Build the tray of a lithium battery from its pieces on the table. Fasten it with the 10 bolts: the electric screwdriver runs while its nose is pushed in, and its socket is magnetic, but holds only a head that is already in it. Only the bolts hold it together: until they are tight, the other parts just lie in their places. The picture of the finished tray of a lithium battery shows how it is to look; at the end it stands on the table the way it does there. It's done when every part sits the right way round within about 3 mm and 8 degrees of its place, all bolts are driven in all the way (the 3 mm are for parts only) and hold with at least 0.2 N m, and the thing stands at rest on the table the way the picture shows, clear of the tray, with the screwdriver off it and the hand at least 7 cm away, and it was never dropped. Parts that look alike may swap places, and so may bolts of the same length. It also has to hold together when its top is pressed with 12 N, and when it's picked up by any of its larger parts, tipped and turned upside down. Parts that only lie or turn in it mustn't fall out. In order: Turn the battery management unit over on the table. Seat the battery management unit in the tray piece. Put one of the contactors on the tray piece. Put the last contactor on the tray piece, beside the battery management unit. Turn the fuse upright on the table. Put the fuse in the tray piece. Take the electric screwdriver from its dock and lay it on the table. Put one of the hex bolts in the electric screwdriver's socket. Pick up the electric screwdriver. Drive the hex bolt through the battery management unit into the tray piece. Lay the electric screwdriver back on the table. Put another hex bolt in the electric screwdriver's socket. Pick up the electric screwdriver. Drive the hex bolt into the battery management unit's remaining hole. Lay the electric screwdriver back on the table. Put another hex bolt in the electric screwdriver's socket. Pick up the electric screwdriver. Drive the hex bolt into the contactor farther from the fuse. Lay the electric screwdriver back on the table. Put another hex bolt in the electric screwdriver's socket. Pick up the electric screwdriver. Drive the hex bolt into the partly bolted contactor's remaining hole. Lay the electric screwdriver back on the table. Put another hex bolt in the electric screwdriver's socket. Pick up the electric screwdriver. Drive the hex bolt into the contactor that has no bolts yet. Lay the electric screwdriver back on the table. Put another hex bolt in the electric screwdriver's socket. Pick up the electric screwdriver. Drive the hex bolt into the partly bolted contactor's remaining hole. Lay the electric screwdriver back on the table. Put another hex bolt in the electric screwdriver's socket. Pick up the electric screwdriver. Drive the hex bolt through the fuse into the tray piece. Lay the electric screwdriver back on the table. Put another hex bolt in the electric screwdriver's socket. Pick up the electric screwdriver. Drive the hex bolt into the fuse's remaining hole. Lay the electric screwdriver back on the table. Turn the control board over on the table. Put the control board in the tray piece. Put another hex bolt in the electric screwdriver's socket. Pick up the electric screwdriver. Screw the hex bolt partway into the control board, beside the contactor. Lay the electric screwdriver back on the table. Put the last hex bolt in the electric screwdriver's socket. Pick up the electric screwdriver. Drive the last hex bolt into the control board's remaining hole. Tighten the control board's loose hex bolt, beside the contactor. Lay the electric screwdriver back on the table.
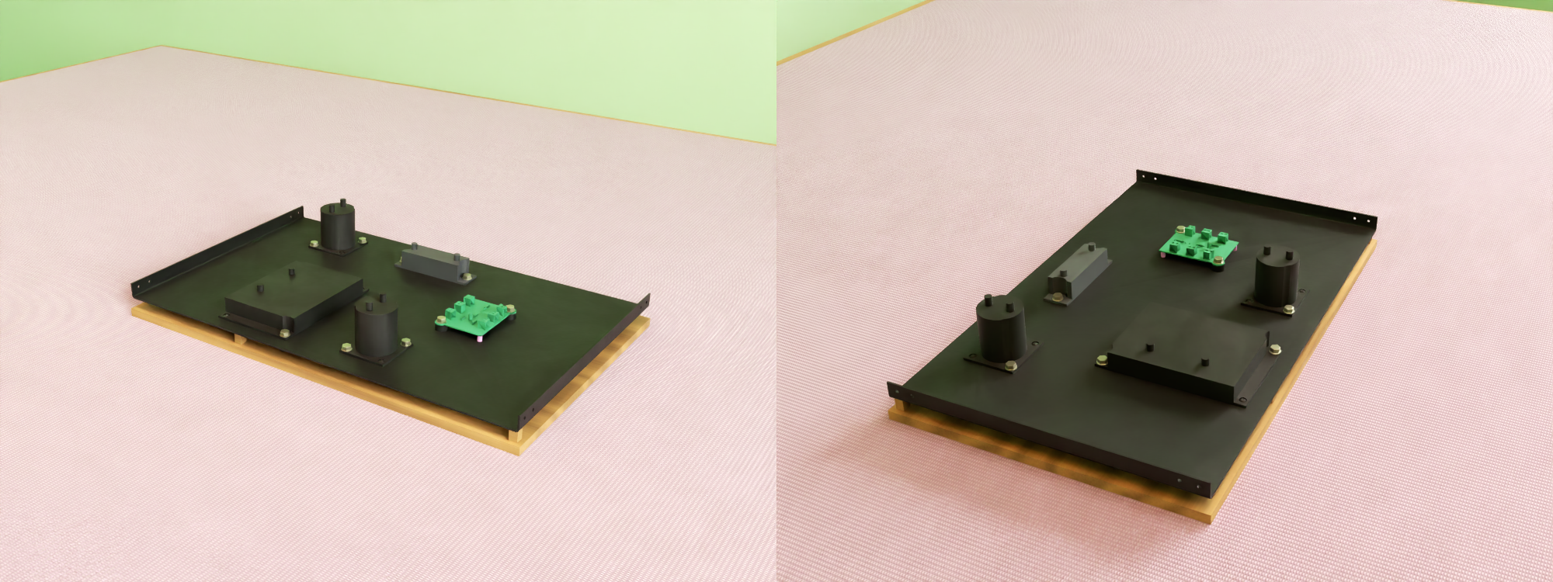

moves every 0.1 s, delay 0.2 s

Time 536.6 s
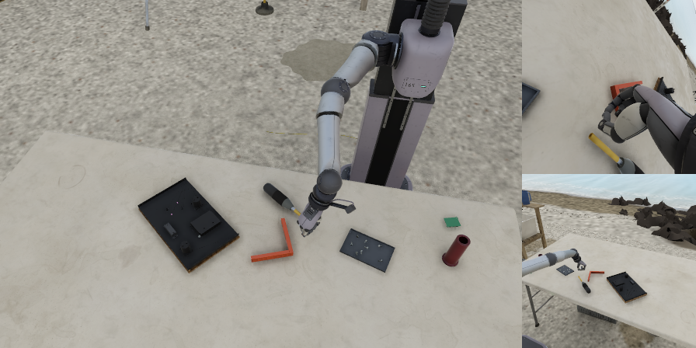C549 R537768422515596522425526439000t515534590i516545591m505537557r491534551e557695497

R501499500
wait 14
R501499501
R502500502499500501500
R503501504498500503500
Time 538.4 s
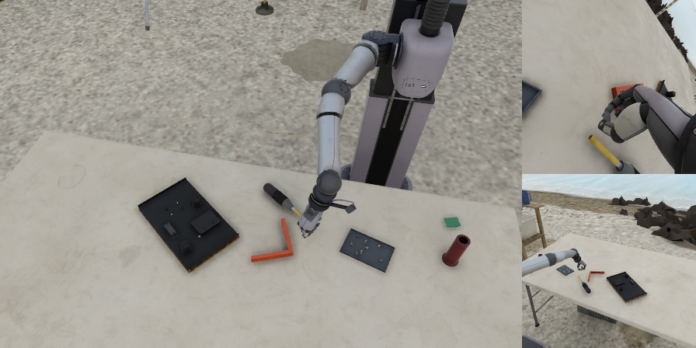C549 R537768422515596523427526437000t515534590i516545591m505537557r491534551e558696497

R505503507496500505500
R507506510494500507500
R509509513493500508500
R510512514492500509500
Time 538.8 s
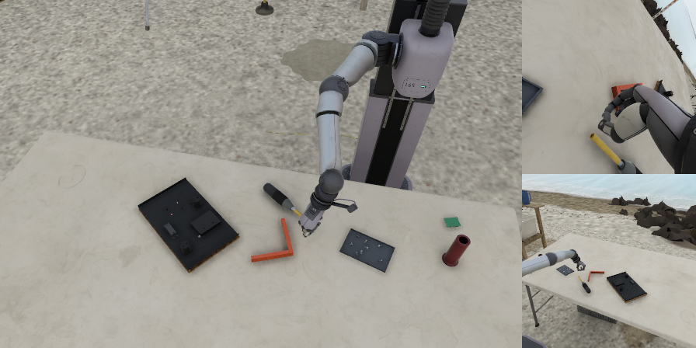C549 R538770423509598519426519436000t515534590i516545591m505537557r491534551e555693499

R509513514492500509500
R508512513493500508500
R507511511494500506500
R505509508496500504500
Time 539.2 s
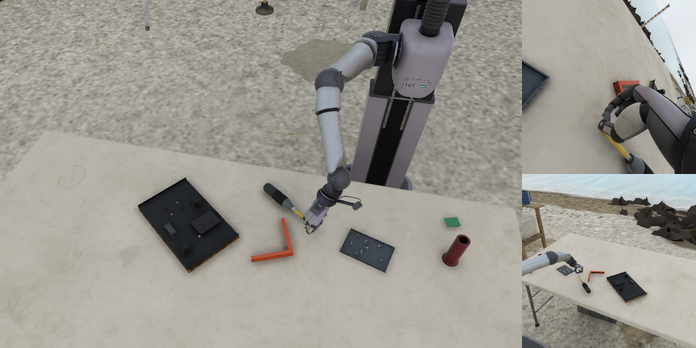C549 R541774428499600510424505435000t515534590i516545591m505537557r491534551e552689502

R503508506
R502505503
R501503502
hold
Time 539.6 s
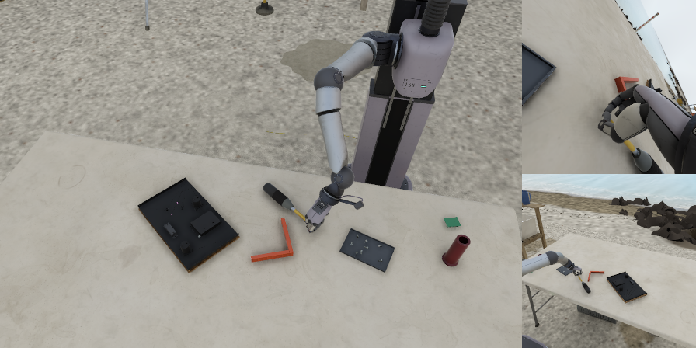C549 R542778430495600506424501435000t515534590i516545591m505537557r491534551e552689502

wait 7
R500500501
R499500502
R498499502
R499498502
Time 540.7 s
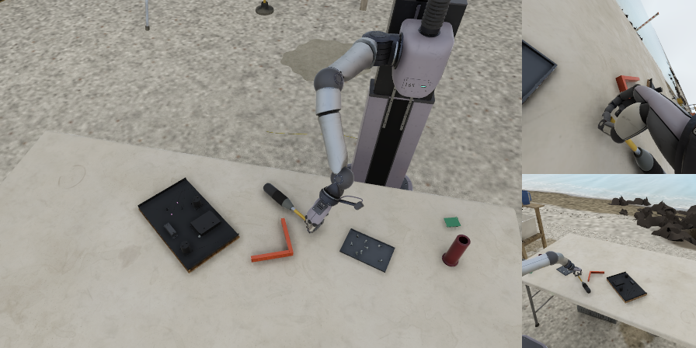C549 R542778430495600506424501435000t515534590i516545591m505537557r491534551e552689502

R500498502
R500499502
R499499502
hold
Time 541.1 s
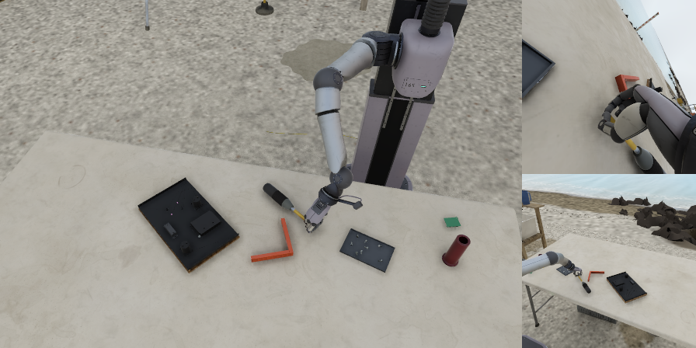C549 R541778430495600506424501435000t515534590i516545591m505537557r491534551e551689502

R499498502
R500499503t500501500
hold
R500500502
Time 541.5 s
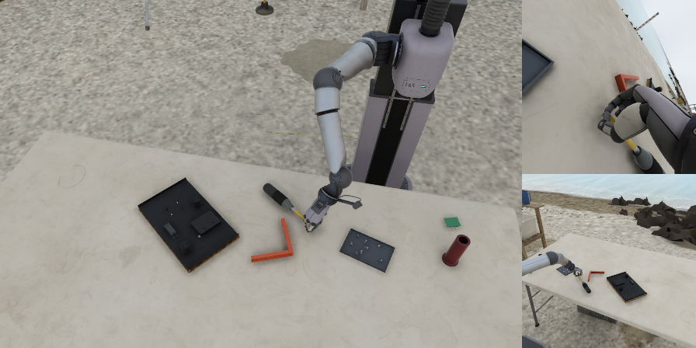C549 R540778431495600506424501435000t515534590i516545591m505537557r491534551e551689503

R500501502
hold
R500502502
hold
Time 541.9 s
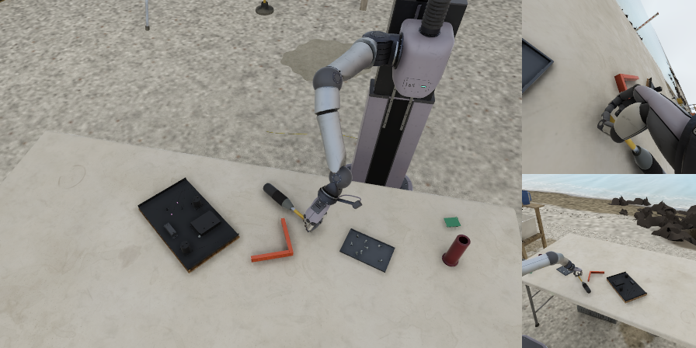C549 R540778431495600506424501435000t516534590i516545591m505537557r491534551e551689503

R499502502
R499502503498500499500
R499501503495500496500
R499499504491500493500
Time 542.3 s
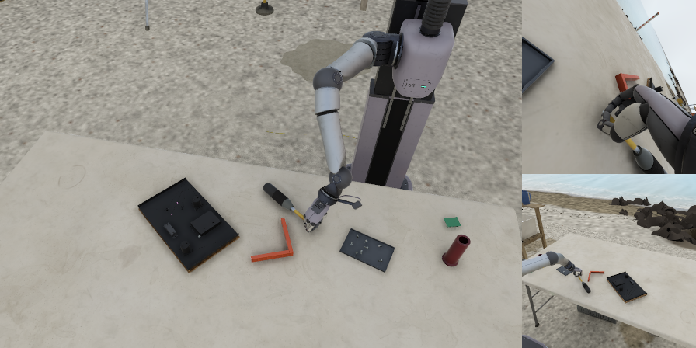C549 R540779431495600506424500435000t516533590i516545591m505537557r491534551e551689503

R499498503489500491500
R499498503490501490500
R500498502496501489500
R501499502503501489500
